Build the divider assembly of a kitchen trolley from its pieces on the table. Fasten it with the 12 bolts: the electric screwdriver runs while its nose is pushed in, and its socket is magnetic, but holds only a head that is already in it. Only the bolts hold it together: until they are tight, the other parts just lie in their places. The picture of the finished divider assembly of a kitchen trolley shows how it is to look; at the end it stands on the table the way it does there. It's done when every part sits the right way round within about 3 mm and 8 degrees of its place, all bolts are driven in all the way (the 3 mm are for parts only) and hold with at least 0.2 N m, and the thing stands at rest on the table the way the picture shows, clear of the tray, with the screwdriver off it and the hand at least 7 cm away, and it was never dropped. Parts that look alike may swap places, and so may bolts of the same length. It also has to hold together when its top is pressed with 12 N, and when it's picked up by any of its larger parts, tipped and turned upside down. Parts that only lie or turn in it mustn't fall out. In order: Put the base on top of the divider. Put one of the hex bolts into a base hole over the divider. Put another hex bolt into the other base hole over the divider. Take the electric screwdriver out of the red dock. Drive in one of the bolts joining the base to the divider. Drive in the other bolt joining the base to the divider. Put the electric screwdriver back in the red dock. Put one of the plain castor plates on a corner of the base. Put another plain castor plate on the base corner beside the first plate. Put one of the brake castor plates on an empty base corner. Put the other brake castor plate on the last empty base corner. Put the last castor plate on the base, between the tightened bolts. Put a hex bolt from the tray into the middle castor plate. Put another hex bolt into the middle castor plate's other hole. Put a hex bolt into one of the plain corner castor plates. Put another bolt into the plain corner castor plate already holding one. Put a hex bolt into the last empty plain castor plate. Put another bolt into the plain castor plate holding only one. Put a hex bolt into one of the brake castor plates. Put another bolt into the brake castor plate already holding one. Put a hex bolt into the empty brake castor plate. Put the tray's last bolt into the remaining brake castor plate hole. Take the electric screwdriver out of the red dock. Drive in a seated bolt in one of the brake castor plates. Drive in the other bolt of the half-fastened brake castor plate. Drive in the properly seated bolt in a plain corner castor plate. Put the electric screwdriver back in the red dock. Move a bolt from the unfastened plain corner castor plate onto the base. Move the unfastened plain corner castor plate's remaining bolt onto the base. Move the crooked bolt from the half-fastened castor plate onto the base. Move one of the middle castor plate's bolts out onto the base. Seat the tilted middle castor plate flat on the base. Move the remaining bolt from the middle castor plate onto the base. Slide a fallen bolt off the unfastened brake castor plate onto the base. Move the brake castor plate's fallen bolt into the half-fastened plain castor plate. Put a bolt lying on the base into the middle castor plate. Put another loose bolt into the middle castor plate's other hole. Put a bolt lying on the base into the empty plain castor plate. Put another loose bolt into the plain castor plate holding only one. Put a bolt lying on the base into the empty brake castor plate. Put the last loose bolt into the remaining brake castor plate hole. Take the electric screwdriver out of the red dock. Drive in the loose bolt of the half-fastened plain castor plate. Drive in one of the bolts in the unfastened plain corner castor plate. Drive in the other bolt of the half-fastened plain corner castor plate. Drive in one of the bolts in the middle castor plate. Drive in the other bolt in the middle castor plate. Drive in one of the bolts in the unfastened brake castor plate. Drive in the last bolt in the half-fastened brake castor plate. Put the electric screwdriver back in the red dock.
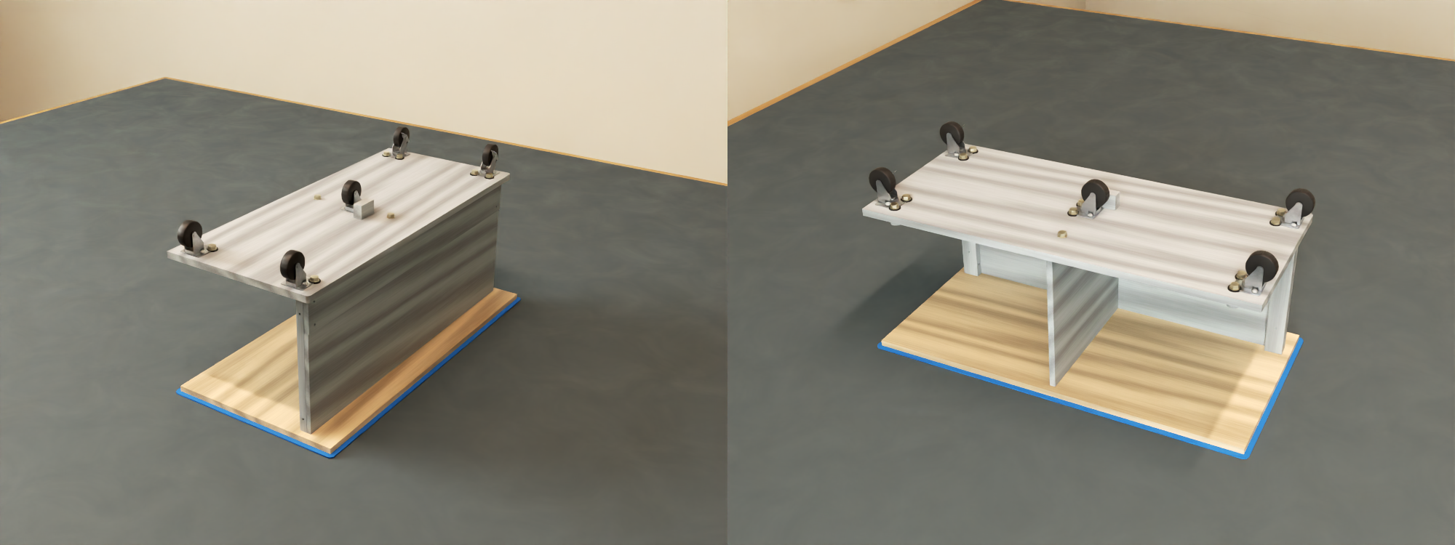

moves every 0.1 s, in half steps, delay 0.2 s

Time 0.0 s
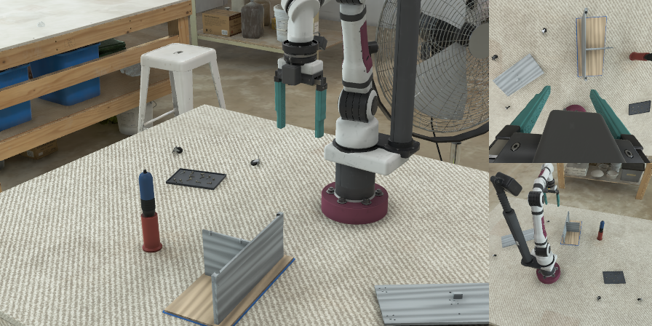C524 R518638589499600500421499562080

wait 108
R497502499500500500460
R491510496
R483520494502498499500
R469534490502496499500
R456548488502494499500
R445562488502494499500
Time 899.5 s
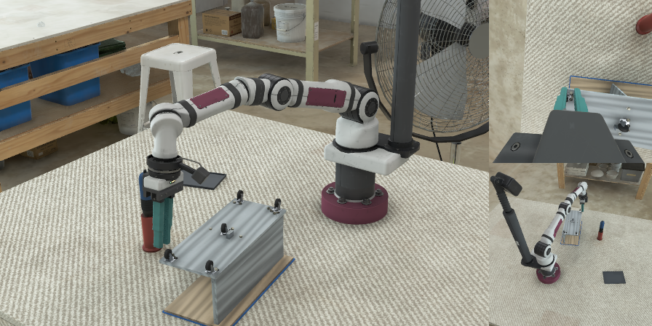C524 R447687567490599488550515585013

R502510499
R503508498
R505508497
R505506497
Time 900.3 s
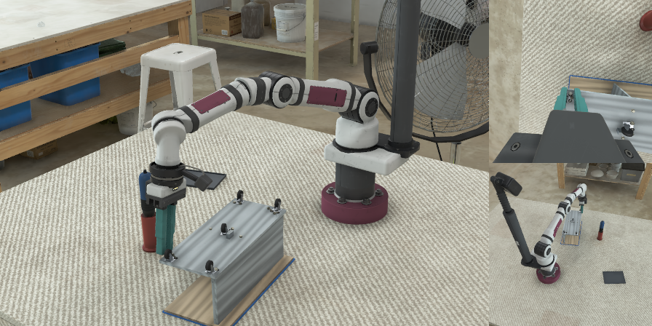C524 R448691567490599488550515585013

hold
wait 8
R500500500500500500497
hold
hold
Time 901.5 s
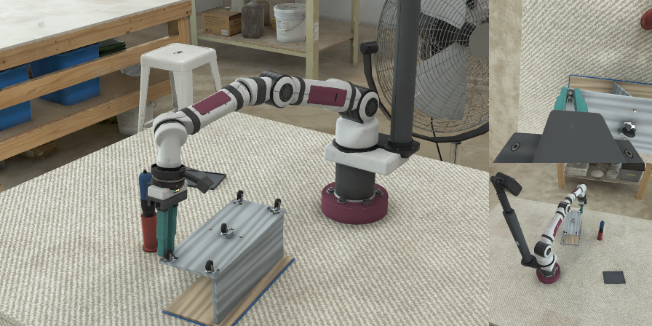C524 R449692566490599488550515585013

R500500500500500500497
hold
hold
hold
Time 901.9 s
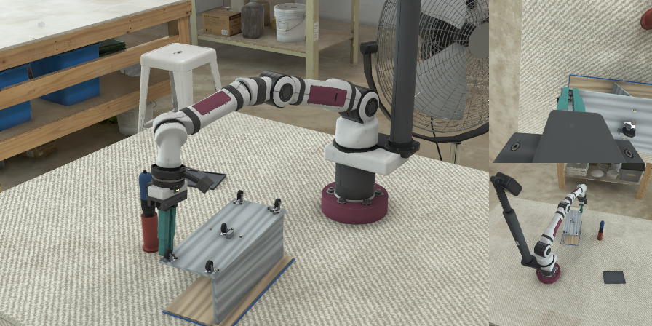C524 R449692566490599488550515585007

hold
hold
hold
hold
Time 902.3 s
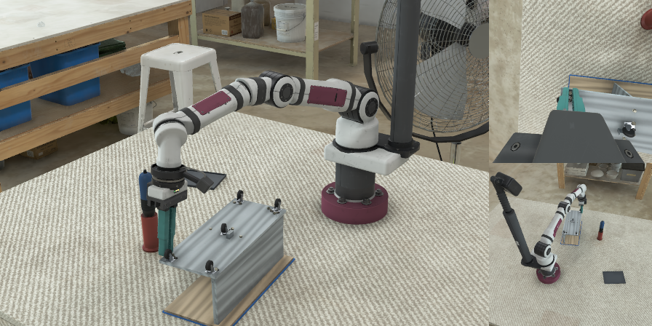C524 R449692566490599488550515585007

hold
hold
hold
hold
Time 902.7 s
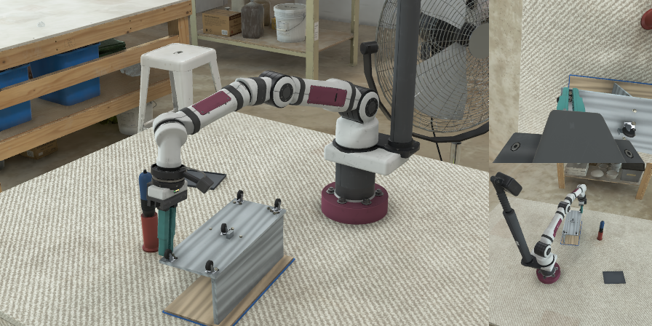C524 R449692566490599488550515585007

hold
R500498500
R498498501
R498496501
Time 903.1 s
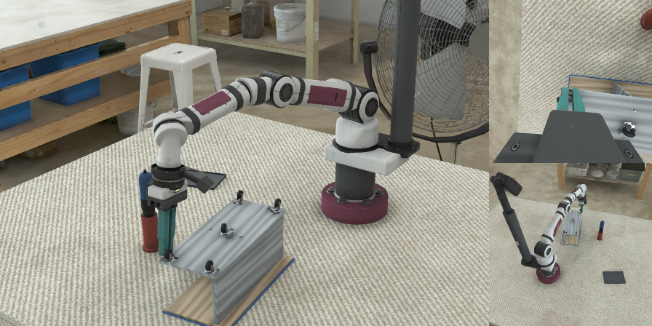C524 R449692566490599488550515585007

R497496502
R497496502
R497496502
R497496502
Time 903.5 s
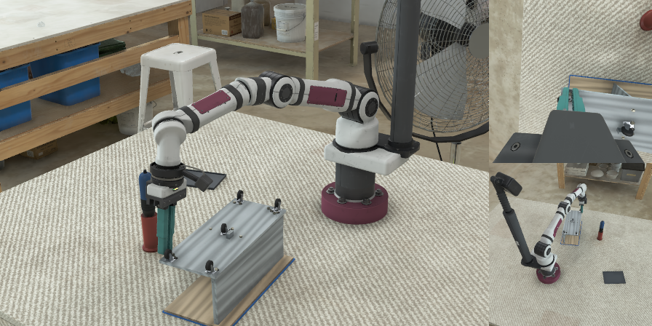C524 R448691567490599488550515585007

R497496502
R497496502
R498496504
hold
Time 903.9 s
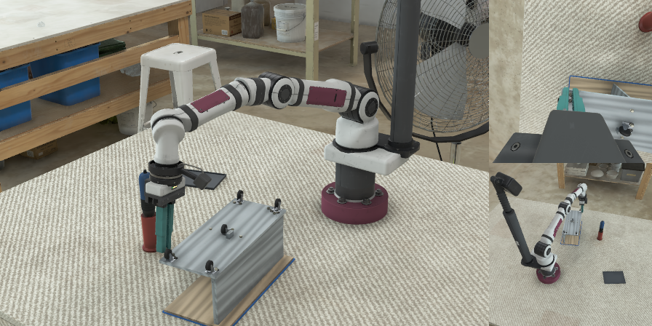C524 R448690567490599488550515585007

hold
hold
hold
hold
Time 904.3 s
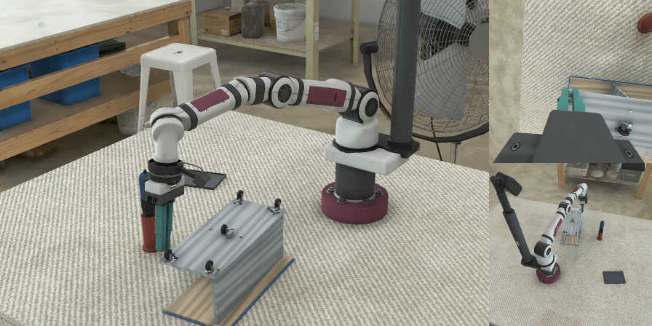C524 R447689567490599488550515585007

hold
hold
hold
hold
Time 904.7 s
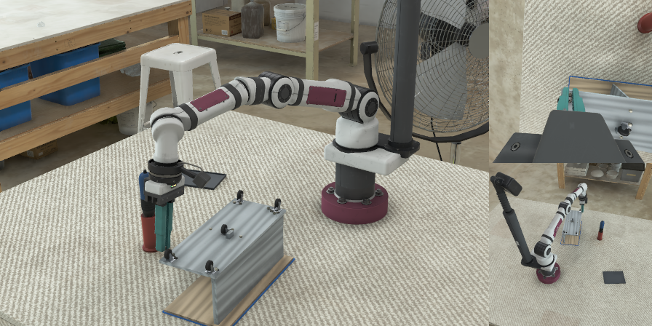C524 R447689567490599488550515585007

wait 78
R500496500
R500492500
R500484500
R504478500498502497500
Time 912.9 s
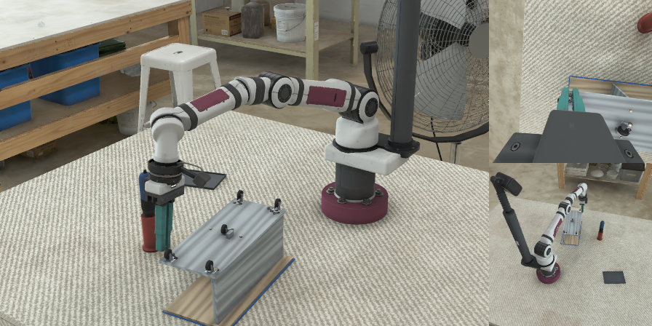C524 R447689567490599488550515585007

R516476500492506486500
R531480501484512477500
R552488498477520467500
R570496494472526459500
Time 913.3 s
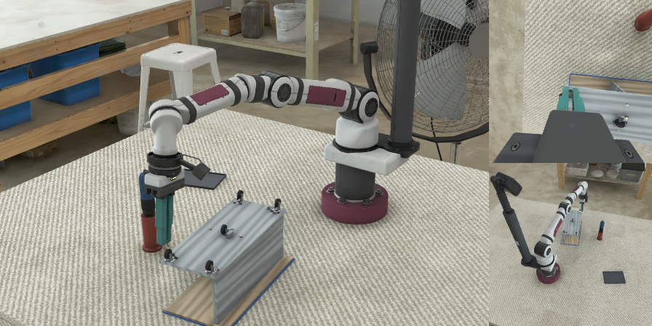C524 R449685567494599486552515584007

R579502489469532453500
R584506486469536451500
R575512487477534456500
R559516491482528464500
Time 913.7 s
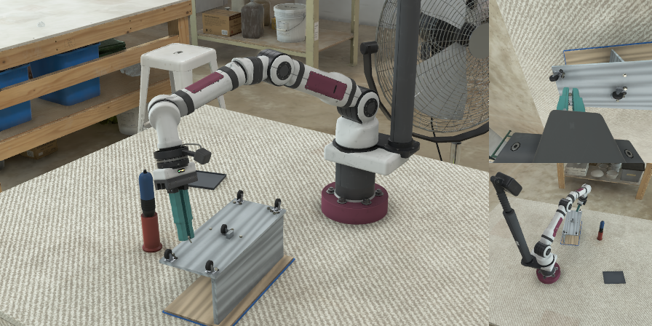C524 R462684566516593467570513570007

R539518496488520475500
R522522499494510485500
R511522498499504494500
R503518498
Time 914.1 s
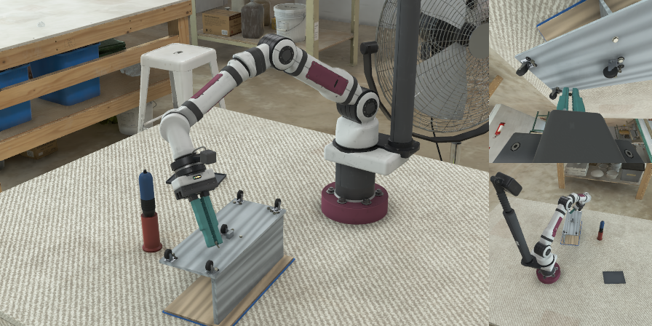C524 R475687564530581450585501553007

R502512499
R500506500
R500502500
hold
